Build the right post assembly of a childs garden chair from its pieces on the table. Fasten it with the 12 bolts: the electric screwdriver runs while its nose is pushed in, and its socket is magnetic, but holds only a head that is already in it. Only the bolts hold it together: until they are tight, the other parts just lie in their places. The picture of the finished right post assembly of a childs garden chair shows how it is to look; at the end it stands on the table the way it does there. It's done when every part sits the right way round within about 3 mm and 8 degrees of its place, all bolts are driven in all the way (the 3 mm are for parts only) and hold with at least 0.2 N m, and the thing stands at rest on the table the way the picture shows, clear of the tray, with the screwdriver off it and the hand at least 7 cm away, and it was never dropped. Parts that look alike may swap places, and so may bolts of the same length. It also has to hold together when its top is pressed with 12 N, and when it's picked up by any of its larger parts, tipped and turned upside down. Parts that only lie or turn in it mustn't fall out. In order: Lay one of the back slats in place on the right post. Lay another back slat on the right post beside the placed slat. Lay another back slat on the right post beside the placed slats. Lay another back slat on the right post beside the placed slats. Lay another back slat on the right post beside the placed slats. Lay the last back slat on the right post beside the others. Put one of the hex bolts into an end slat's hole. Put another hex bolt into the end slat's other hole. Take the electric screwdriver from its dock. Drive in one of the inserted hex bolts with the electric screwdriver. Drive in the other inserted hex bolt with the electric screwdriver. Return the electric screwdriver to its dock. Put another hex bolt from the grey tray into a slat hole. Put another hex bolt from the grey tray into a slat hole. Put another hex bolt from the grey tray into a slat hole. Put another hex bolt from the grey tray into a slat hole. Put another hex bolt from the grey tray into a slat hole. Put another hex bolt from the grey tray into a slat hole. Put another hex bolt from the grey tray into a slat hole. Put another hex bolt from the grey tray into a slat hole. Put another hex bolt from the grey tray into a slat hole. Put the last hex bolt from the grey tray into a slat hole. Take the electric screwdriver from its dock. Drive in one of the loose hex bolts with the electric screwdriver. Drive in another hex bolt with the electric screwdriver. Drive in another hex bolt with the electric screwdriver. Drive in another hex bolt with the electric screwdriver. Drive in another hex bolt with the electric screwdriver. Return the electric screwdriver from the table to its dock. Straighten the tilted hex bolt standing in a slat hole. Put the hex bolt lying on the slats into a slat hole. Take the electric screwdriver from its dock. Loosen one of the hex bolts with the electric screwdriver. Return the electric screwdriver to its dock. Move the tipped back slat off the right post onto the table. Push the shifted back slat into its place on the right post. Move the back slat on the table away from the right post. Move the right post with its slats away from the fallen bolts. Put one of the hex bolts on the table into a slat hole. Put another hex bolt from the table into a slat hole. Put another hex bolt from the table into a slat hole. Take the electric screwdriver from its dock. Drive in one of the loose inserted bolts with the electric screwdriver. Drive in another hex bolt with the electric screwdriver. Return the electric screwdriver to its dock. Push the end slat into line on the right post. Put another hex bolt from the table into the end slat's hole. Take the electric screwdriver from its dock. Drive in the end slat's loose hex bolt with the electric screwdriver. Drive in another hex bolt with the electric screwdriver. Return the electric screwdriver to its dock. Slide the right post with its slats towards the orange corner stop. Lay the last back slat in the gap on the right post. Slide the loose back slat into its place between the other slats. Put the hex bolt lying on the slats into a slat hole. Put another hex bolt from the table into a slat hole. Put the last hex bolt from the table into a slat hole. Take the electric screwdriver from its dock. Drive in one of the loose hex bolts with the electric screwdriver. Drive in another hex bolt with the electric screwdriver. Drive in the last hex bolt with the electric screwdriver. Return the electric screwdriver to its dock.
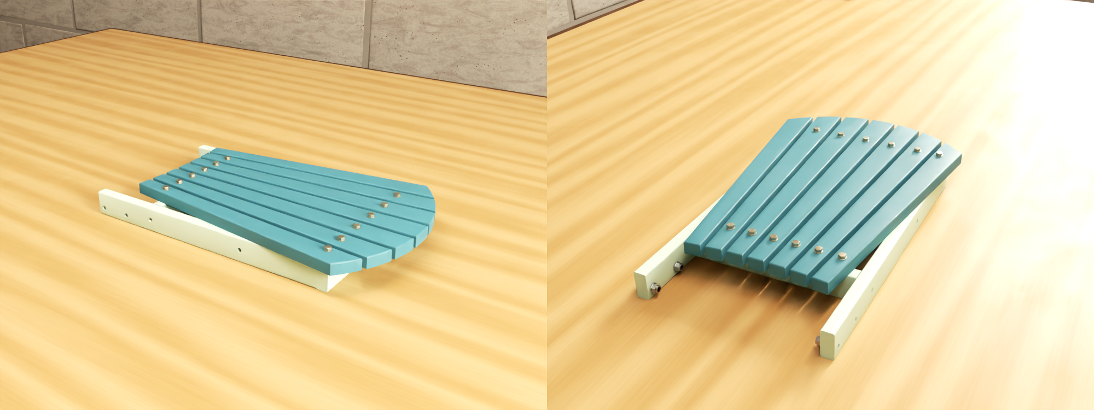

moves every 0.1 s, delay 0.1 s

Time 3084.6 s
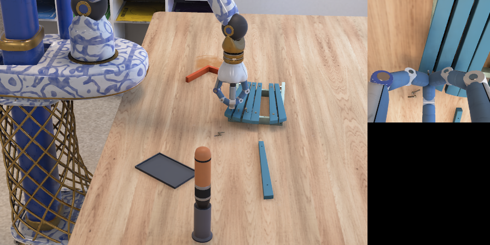C529 R537714662499600501585501448000t500492633i507504633m494504633e489591689

R500496499
R500496498
R499497496
R499498496
R500499497
